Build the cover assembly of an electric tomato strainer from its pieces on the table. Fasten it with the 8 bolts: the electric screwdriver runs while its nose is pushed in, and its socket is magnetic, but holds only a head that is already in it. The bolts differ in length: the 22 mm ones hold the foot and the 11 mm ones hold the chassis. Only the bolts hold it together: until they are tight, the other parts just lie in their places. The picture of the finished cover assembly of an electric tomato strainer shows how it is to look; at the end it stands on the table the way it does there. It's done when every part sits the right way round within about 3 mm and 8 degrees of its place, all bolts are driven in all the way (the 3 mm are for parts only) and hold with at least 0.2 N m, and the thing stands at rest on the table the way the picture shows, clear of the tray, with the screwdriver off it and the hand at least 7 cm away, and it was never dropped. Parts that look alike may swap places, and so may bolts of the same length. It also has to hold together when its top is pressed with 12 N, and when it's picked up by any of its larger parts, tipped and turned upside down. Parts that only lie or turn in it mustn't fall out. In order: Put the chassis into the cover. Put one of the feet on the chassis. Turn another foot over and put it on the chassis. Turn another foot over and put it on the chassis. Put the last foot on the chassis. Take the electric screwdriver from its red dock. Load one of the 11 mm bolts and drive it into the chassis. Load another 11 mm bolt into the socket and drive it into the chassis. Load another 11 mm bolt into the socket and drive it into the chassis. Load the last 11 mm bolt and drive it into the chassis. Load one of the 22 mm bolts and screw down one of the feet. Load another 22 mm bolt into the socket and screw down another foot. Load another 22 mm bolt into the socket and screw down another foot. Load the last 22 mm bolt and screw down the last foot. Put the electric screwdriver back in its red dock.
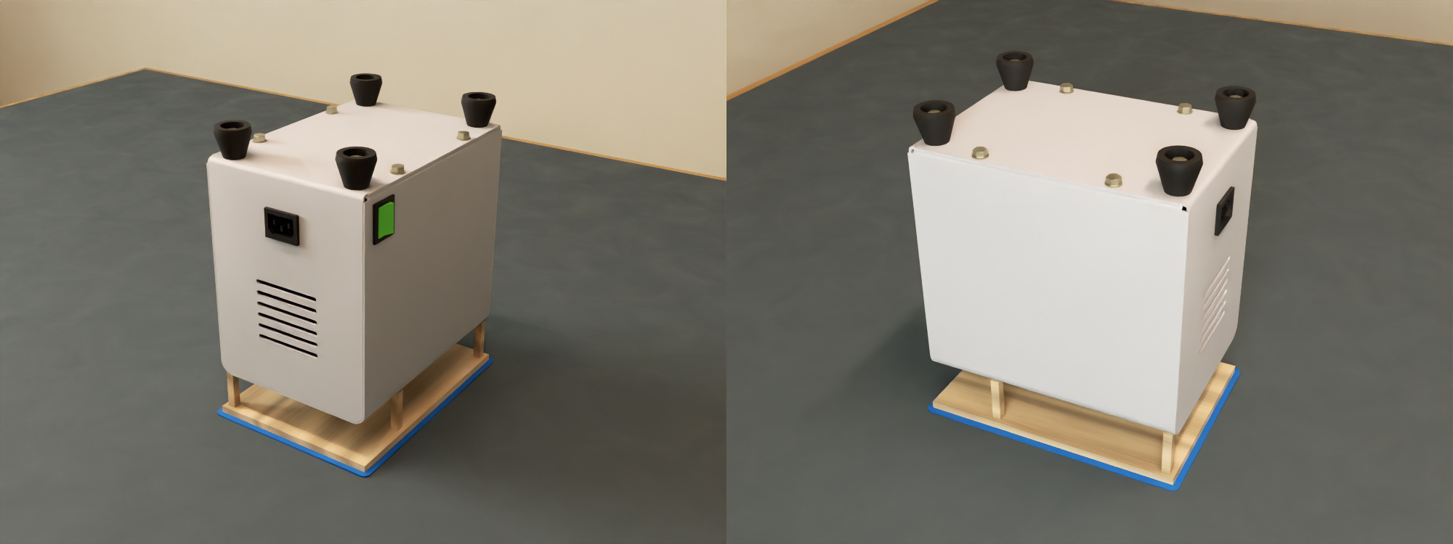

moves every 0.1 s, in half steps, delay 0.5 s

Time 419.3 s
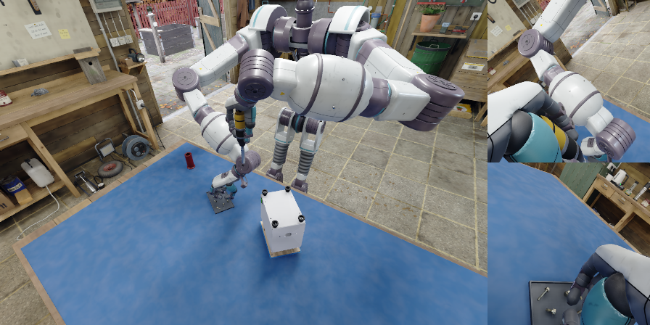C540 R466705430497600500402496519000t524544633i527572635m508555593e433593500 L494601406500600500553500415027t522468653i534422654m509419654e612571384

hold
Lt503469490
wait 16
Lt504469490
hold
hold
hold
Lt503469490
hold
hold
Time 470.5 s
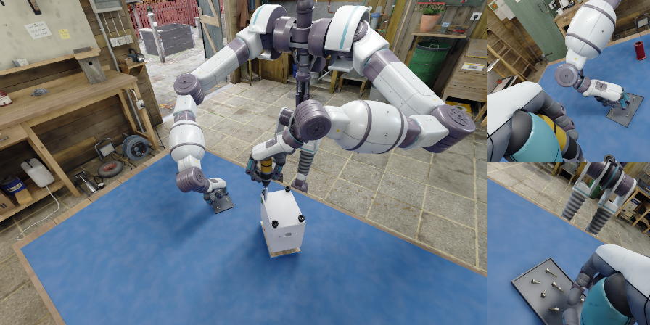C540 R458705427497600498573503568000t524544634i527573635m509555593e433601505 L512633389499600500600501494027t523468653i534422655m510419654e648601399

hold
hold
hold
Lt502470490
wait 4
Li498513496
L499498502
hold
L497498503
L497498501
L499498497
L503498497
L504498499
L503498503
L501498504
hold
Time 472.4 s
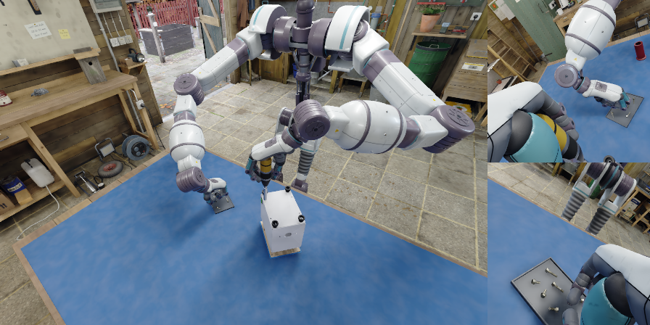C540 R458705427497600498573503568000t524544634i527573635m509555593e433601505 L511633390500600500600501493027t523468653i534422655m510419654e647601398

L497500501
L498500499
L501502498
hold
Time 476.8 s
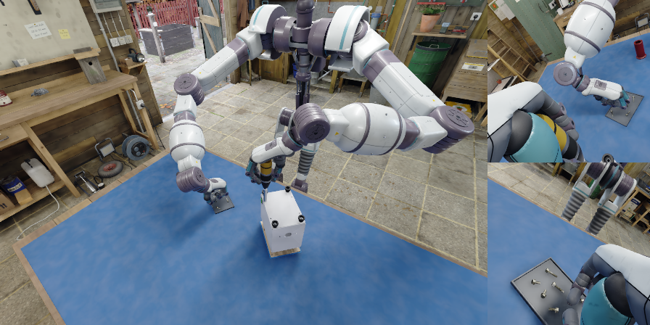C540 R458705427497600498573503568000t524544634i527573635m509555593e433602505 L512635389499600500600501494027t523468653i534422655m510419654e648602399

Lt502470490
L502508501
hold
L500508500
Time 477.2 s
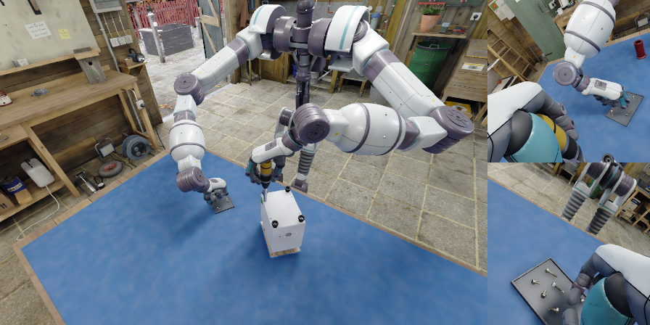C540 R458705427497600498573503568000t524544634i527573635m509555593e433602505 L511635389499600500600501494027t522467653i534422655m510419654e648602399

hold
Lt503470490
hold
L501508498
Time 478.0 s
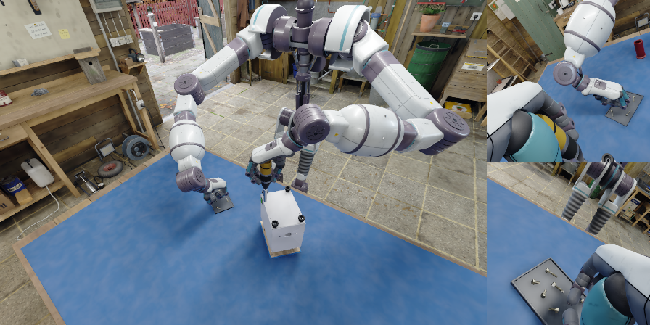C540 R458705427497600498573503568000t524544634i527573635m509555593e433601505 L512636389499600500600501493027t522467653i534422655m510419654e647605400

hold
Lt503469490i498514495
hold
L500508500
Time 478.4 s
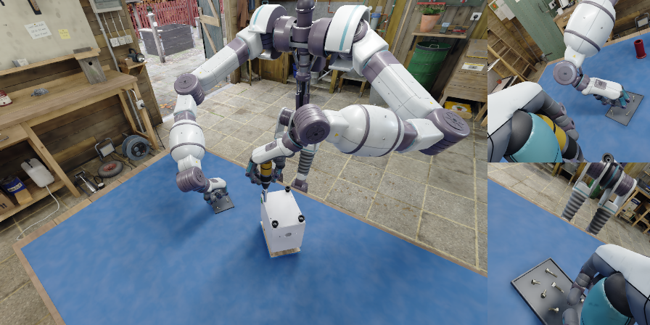C540 R458705427497600498573503568000t524544634i527573635m509555593e433601505 L512636389499600500600501493027t522467653i534422655m509419654e647605400

hold
Lt503468489m500517493
R497504503 L500508500t503467489i497515495
R490514512 Lm500518493
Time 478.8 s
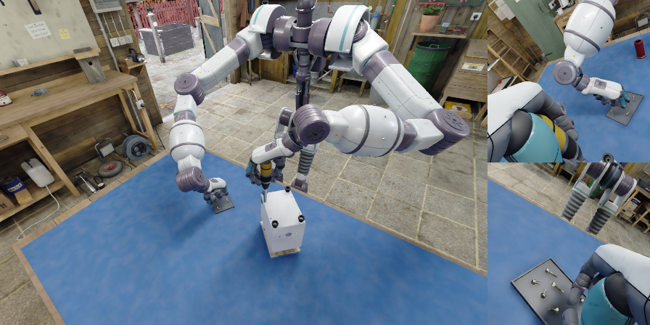C540 R458705427497600498573503568000t524544634i527573635m509555593e433601505 L512636389499600500600501493026t522467653i534422654m508419654e647605400

R486522517
R485524514500498500500 L501508503t496467489m500516494
R490520512 Lt491468489m500513495
R496516507 Lm500514494
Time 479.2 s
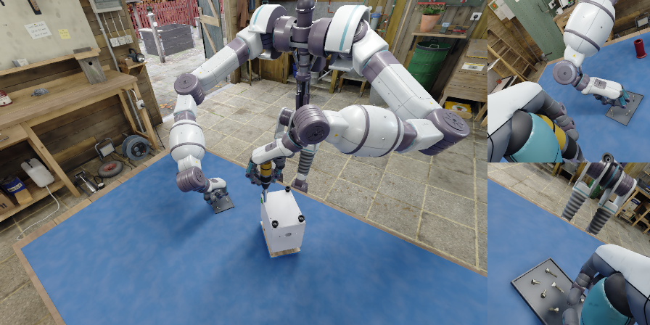C540 R458705427497600498573503568000t524544634i527573635m509555593e433601505 L512636389499600500600501494026t522467653i535422654m508419654e647605400

R499514504 Lt497469489i497515495
R500510500 Lt501470490
R500508500 L501510498t502471491i497514496m499518493
Lt502470490
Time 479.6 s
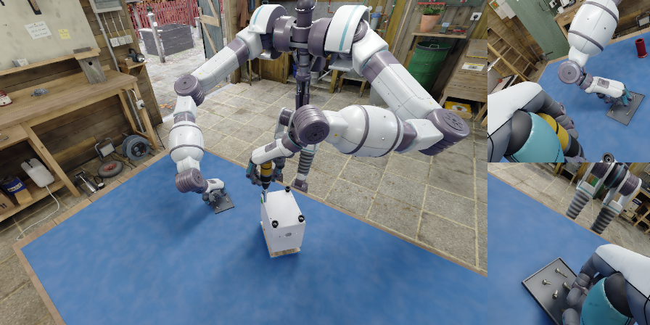C540 R455710431497600498573503568000t524544634i527573635m509555593e433603507 L512636389499600500600501494026t525467653i534421655m509419655e647605400

Rt500503500i500497500
Rt500505500i500496500
Ri500496500
Rt500504500i501496501
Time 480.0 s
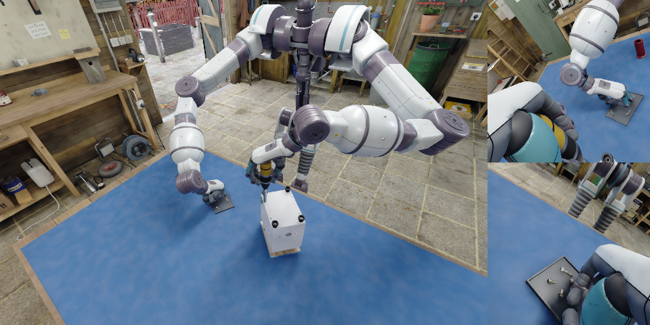C540 R455712431497600498573504569000t524544633i527573635m509555593e433604507 L512636389499600500600501494027t521467653i534422654m509418655e647605400

R499502497t500503500i501496501 Lt503471491
Rt500500499i500499500m500500499
Rt500502498i500498498m500500497
Rt500504497i500496497m500499496 Lm500517493
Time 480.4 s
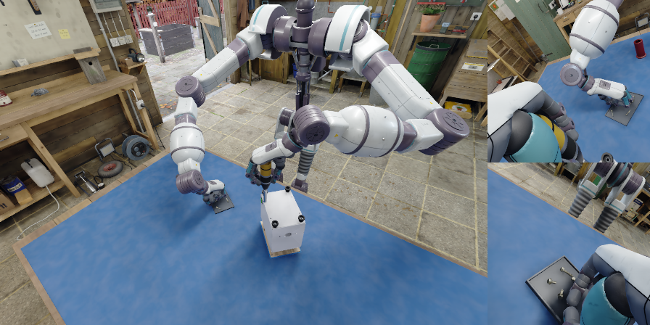C540 R455712431497600498573503569000t524548633i527569635m509555593e433605507 L512637389499600500600501493027t521467653i534422655m508418655e647605400

R499500497m500499496 Li498513496
R501494498t501504498m500500496
R500484500m500500496
R498476499m500500496
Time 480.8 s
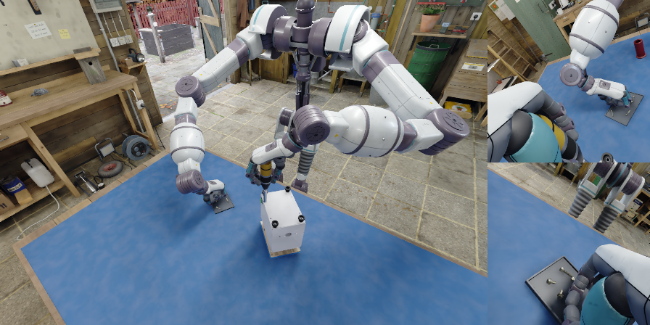C540 R455712431497600498573503569000t524549633i528567635m509555593e433605507 L512637389499600500600501493027t521467653i534422655m508418655e647605400

R498474499m500500496
R500474500m500500496
R500480500m500500496
R501490498m500500496 Lt503471491
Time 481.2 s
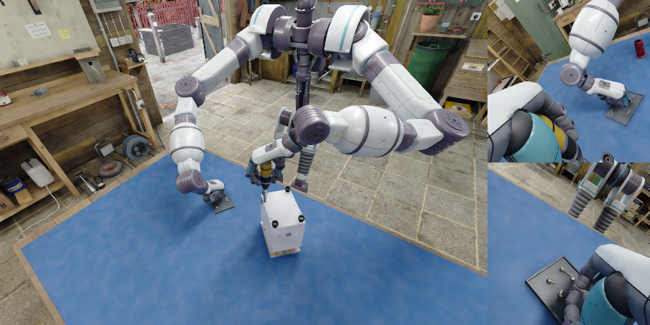C540 R455710431497600498573504569000t524550632i528567635m509554587e433604507 L512637389499600500600501493027t521467653i534422655m509418654e647605400

Rm500501497
hold
Rm500501499
hold
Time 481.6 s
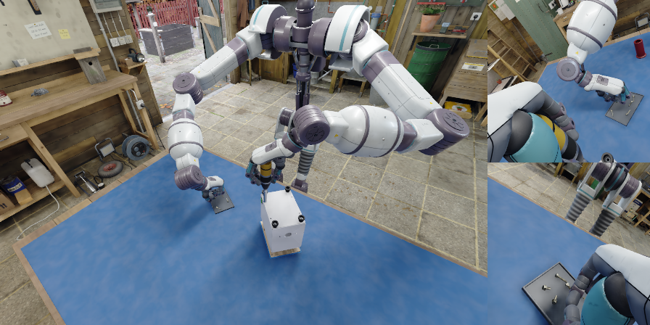C540 R455705431497600498573504569000t524550632i528567635m509554582e431601508 L512636389499600500600501493027t521467653i534422655m509418654e647605400

hold
hold
Lt503471491
hold
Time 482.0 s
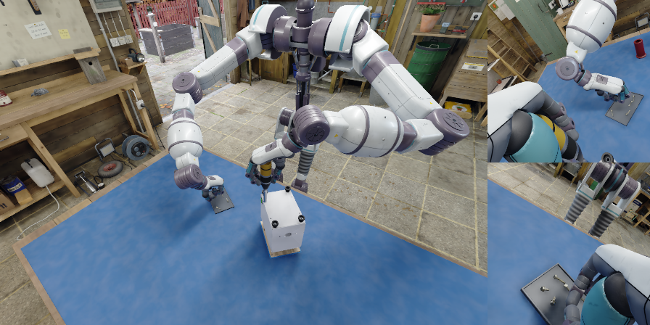C540 R455704431497600498573504569000t524550632i528567635m509555579e431601508 L512637389499600500600501493027t521467653i534422655m509418654e647605400

L500508500
L502500501
L502488501
L500472500
L497456501
L497448501
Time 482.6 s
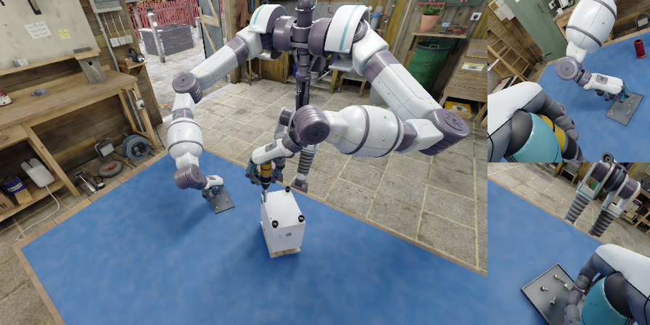C540 R455704431497600498573504569000t524550632i528567635m509556579e431601508 L512636389499600500600501493027t522467653i534422655m509419654e647605400

Ri501496498 L497458503t503471491
L497476501
hold
hold
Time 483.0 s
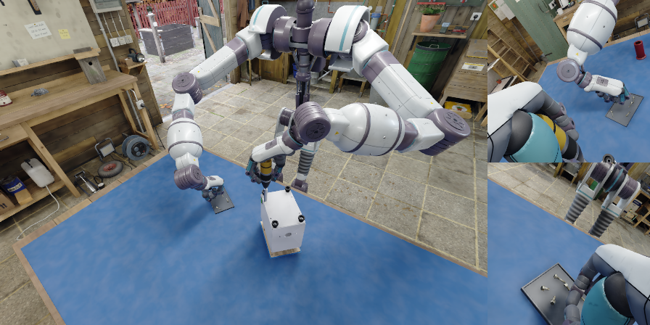C540 R455704431497600498573504569000t524550632i528567635m509556579e430601508 L512631389499600500600501494027t522467653i534422655m509419654e646603399

L502500501
hold
R499500502t501504499
hold
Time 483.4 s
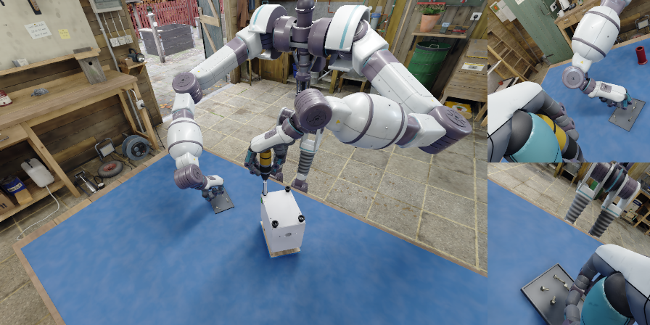C540 R455704431497600498573504569000t524550632i528567635m509556579e431601508 L511625390499600500600501493027t522467653i534422655m509419654e645602398

hold
hold
L500498500
hold
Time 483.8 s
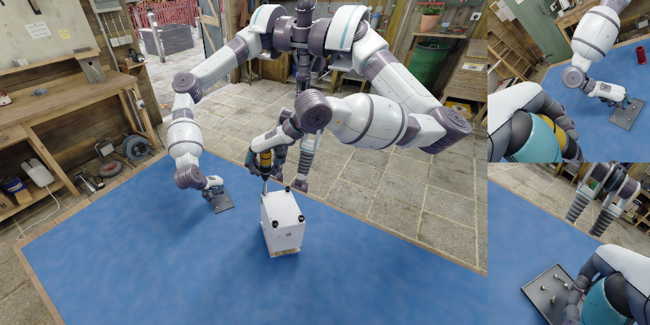C540 R455704431497600498573504569000t524550632i528567635m509556579e431601508 L511626390499600500600501493027t522468653i534422655m509419654e645602398

hold
hold
hold
hold
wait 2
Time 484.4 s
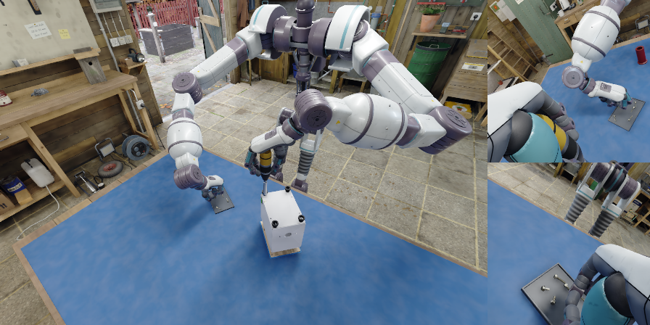C540 R455704431497600498573504569000t524550633i528567635m509556579e430601508 L511626389499600500600501493027t522468653i534422655m509419654e645602398

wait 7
Lt503471491
hold
hold
hold
Lm499516494
hold
hold
Li497514495
hold
hold
hold
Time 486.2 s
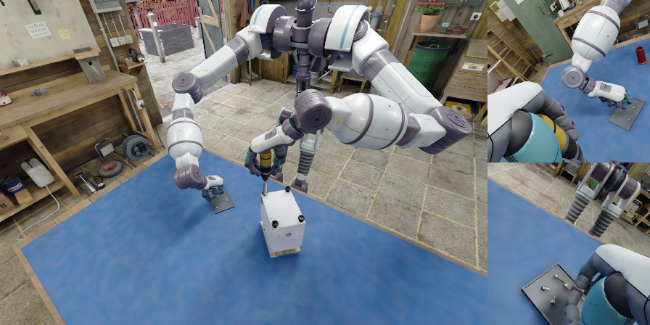C540 R455704431497600498573503569000t524550633i528567635m509556579e431601508 L511626389499600500600501493027t522467653i534422655m509419654e645602398

hold
hold
hold
Lt503470490
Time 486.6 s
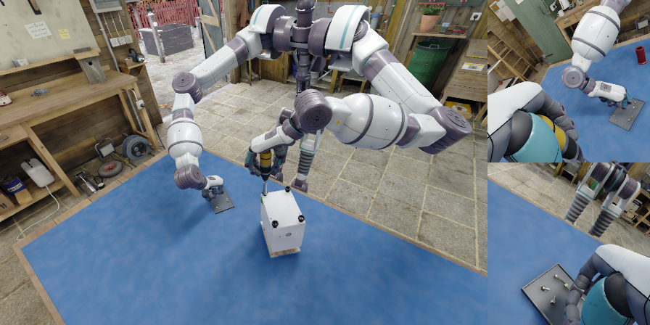C540 R455705431497600498573503569000t524550633i528567635m509556579e431601508 L511626389499600500600501493027t522468653i534422655m509419655e645602398

hold
hold
Lm500516493
hold
hold
Ri501495497
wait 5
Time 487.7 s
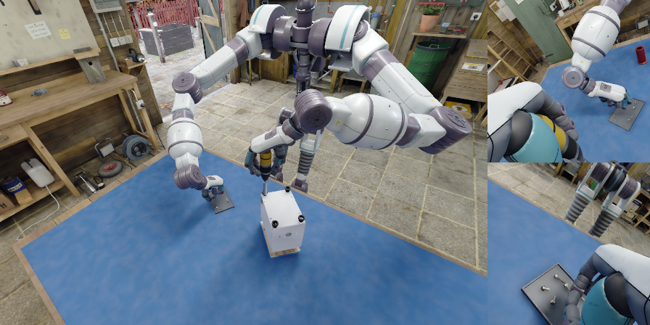C540 R455705431497600498573503569000t524550633i528567635m509556579e431601508 L511626389499600500600501493027t522468653i534422654m509419654e645602398

hold
hold
hold
hold
hold
hold
hold
hold
hold
hold
Lt502470490
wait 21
Rt501503499
hold
hold
hold
hold
hold
hold
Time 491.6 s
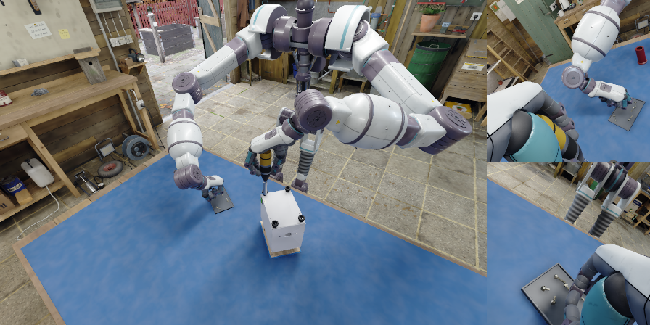C540 R455705431497600498573503569000t525550633i528567635m509556579e431601508 L511626389499600500600501493027t522468653i534422654m509419654e645602398

hold
hold
hold
hold
Lm499517493
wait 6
R502498501 L499498502
R506482500495502496500 L498496512
R514464502489504495500 L494494527
R523458501482508490500 L490490545
R533464502476512484500 L488488559
R539468502471514480500 L488488565
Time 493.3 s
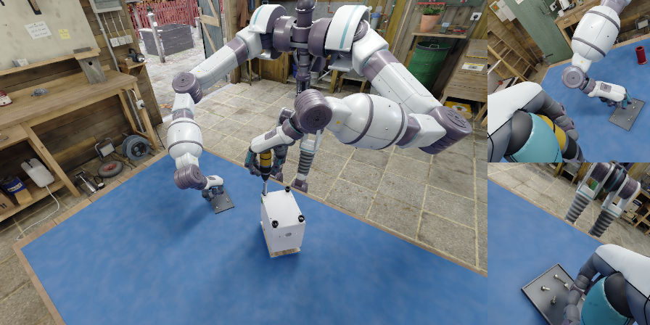C540 R455704431497600498573503569000t525550633i528567635m509556579e431601508 L511626390499600500600501494027t522468653i534422654m509419654e645602398

R540466500469516480500 L487488567
R537466501469516480500 L487488567
R539466504469514480500 L486488565
R539468502469514480500 L487488567
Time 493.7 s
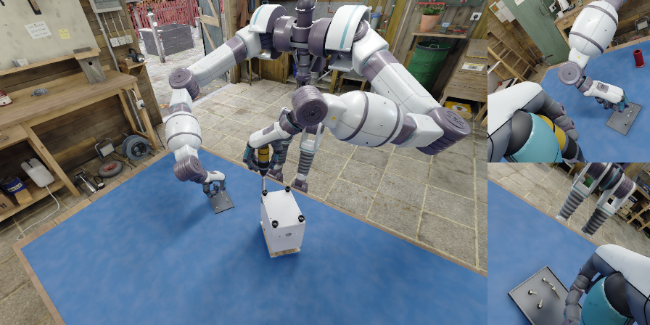C540 R460697430503599486577507564000t525550633i528567635m509556579e424598518 L509625398499600500600501494027t522468653i534422654m509419654e644603398

R539470502469514480500 L487486567
R539472502469514480500 L487492561
R539472502469514480500 L487498548
R542472501467514479500 L491510529
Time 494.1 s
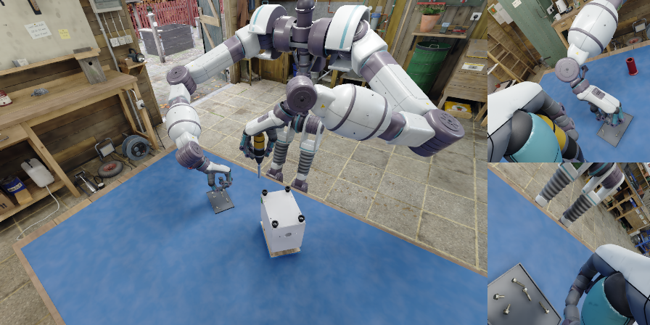C540 R469689429513592463584509553000t525550633i528567635m509556579e418600534 L507622412499600500600501494027t522467653i534422654m509419654e640604398

R542472501467514479500 L498518512
R544474501469514480500 L502514501501500498500
R546474500469514480500 L503504499
R546474500467514479500 L500498500
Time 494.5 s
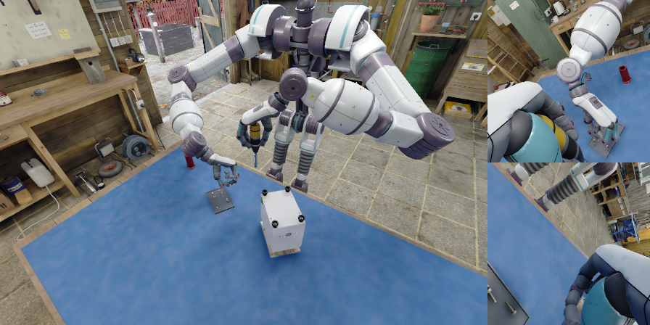C540 R478682428519579442591508542000t525550633i528567635m509556579e416605548 L504621425499600500600501494027t522467653i534422654m509419654e634607397

R542474501467514479500
R542474499466514481500 Lt501470490
R545474497468516482500
R545476497468516482500
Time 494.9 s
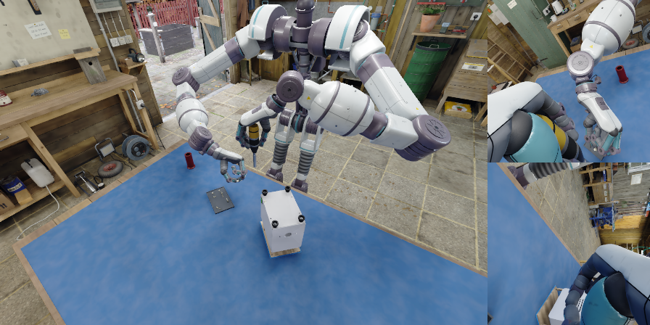C540 R486676428522564426595504532000t525550633i528567635m509556579e417610558 L504624427500600500600500494027t522467653i534422654m509419654e634608398

R542476499470514482500 Lt502470490
R534480500475510486500
R523484499482508490500
R513492500489506495500
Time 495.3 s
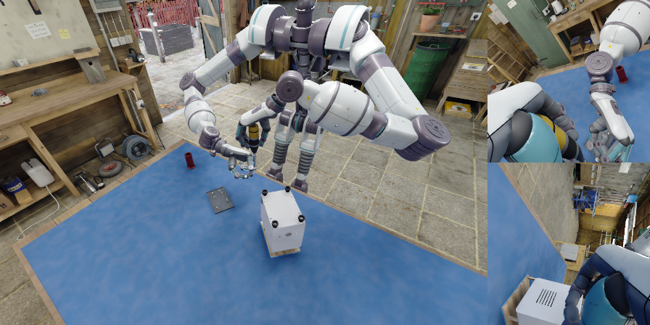C540 R495669426521542412598497522000t525550633i528567635m509556579e422620569 L504624427500600500600500494027t522467653i534422654m509419654e633608398

hold
Lt503470490
hold
hold
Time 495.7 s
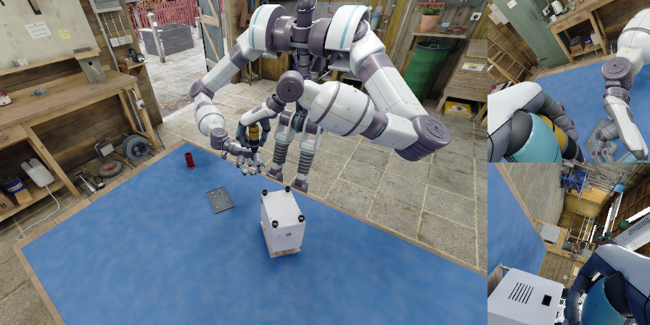C540 R503663425517523404598489515000t525550633i528567635m509556579e432634578 L504624427500600500600500494027t521467653i534422654m509419654e633608398

hold
hold
hold
hold
hold
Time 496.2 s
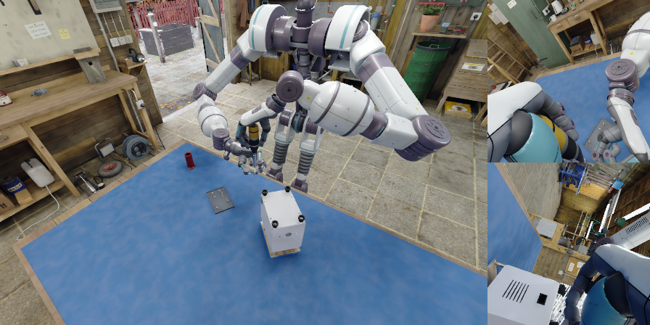C540 R504663425515520403598488513000t525550633i528567635m509556579e436638580 L504624427500600500600500494027t522467653i534422654m509419654e633608398

R500500500
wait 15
Lt504469490
hold
hold
hold
Lt502470490
hold
hold
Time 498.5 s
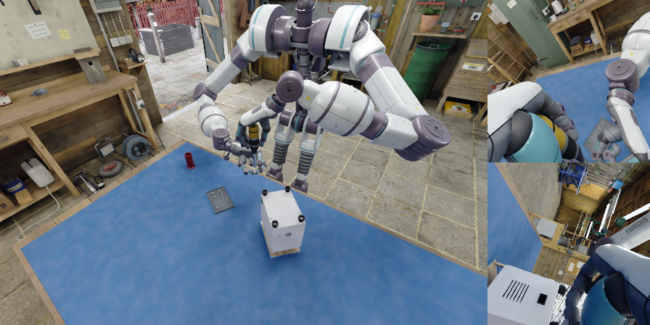C540 R504663425515519403598488513000t525550633i528567635m509556579e436638580 L504624427500600500600500494027t522467653i534422654m509419654e633608398

hold
hold
Lt502469490
hold
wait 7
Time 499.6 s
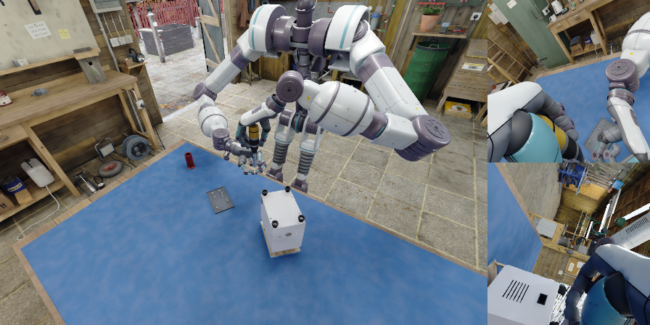C540 R504663425515519403598488513000t525550633i528567635m509556579e436638580 L504624427500600500600500494027t522468653i534422654m509419654e633608398

hold
hold
Lt502470490
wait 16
L500502500500494500500
L498506499500486500500
L498508499500482500500
L497508501500482500500
L499510502500482500500
L499510502500482500500e500504500
L500508500498482499500
L500508500498484499500
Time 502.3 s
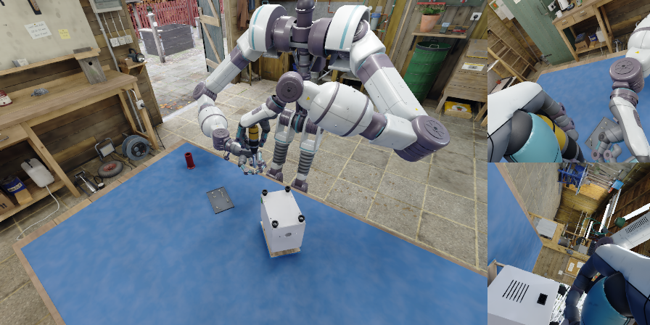C540 R504663425515520403598488513000t525550633i528567635m509556579e436638580 L503625426500600501600500500027t522467653i534422654m509419654e633609398

L500506500500490500500
L499506502500496500500
L502504501
L502502501
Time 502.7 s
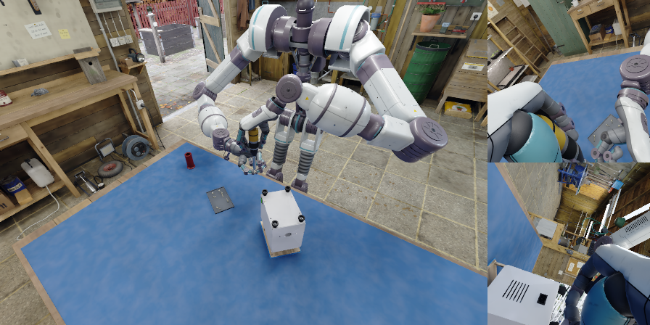C540 R504663425515520403598488513000t525550633i528567635m509556579e436638580 L503628426501600501599499516027t522468653i534422654m509419654e633611399

hold
L499500502
L500500500
L502500501
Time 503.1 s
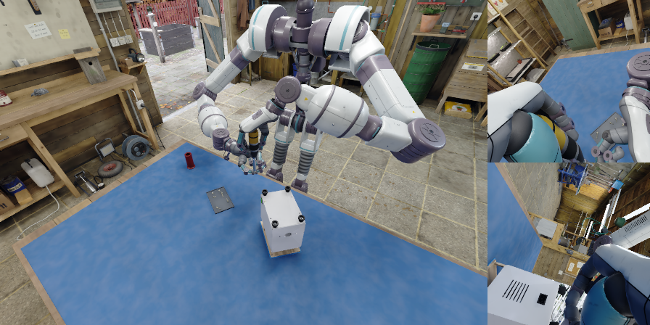C540 R504663425515519403598488513000t525550633i528567635m509556579e436638580 L503630427501600501598499520027t522467653i534422654m509419654e633612399

L502502501
Lt502469490
L500496500
hold
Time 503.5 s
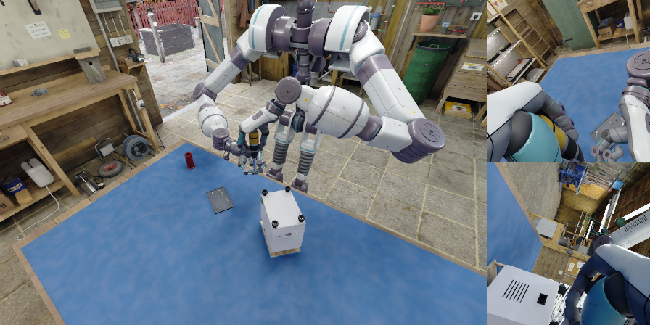C540 R504663425515520403598488513000t525550633i528567635m509556579e436638580 L503631427501600501598499520027t522467653i534422654m509419654e633612399

hold
hold
hold
hold
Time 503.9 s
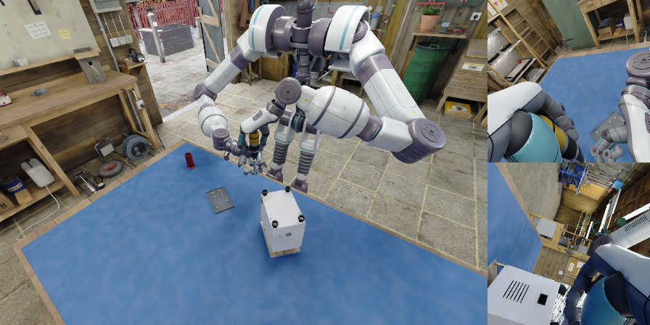C540 R504663425515519403598488513000t525550633i528567635m509556579e436638580 L504631427501600501598499520027t522467653i534422654m509419654e634612400

hold
hold
hold
hold
Lt503470490
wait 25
L502500501
hold
L499500502t502469490
L497500503m499517492
L495500503
L496500499
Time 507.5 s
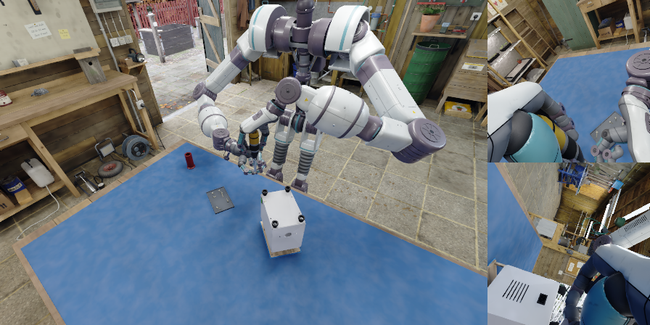C540 R504663425515519403598488513000t525550633i528567635m509556579e436638580 L504631427501600501598499520027t522467653i534422654m509419654e633612399

L499500496i497514495m500518492
L502500494t503468489i497515495
L504498499
hold
